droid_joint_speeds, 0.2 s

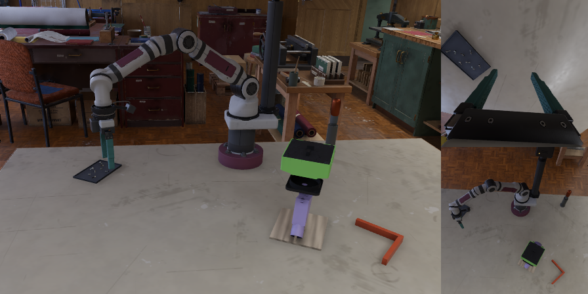R joints 64 49 67 -20 75 -14, 221 -459 123, 1 0 -100, 95 32 1, 76. Camera 1390 -289 674, -91 14 -40, 14 99 3

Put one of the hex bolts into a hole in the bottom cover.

[0.42, 0.13, 0.01, 0.02, -0.14, -0.11, 0.02]
